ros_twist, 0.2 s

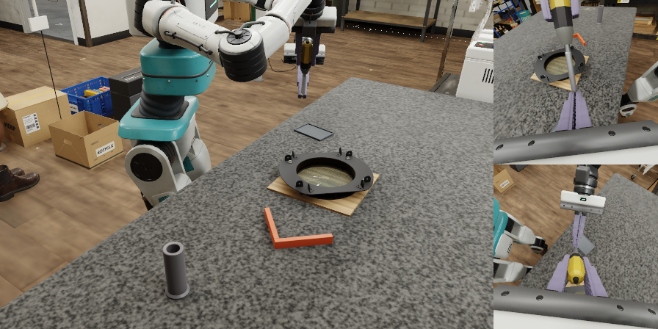R 418 -71 1052, 0 49 -87, 100 0 0, 29. L 417 16 921, 0 -74 -67, -100 0 1, 3. Base. Camera 377 -1290 1400, -9 87 -49, 99 10 0

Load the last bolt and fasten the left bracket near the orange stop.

right_twist: {linear: {x: 0.000, y: 0.000, z: 0.000}, angular: {x: 0.00, y: 0.00, z: 0.00}}
right_gripper: {position: 0.019}
left_twist: {linear: {x: -0.001, y: -0.003, z: 0.011}, angular: {x: 0.00, y: 0.00, z: 0.00}}
left_gripper: {position: 0.000}
cmd_vel: {linear: {x: 0.000, y: 0.000}, angular: {z: 0.00}}
